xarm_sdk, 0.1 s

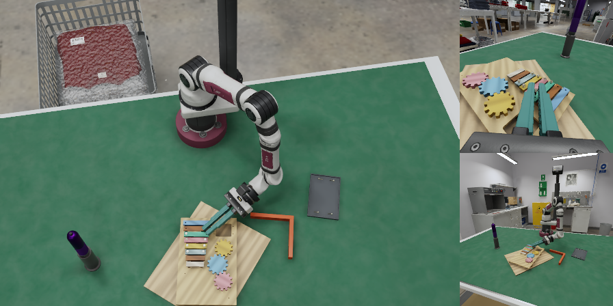R 396 -31 64, 45 -84 -30, -88 -48 0, 6. Camera 978 -49 1504, -50 7 -87, 16 99 -1
arm.set_servo_cartesian([395.8, -31.3, 64.1, 179.4, -72.7, -61.1])
arm.set_gripper_position(66)

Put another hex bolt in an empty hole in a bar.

arm.set_servo_cartesian([395.8, -31.3, 62.6, 179.4, -72.7, -61.1])
arm.set_gripper_position(1)
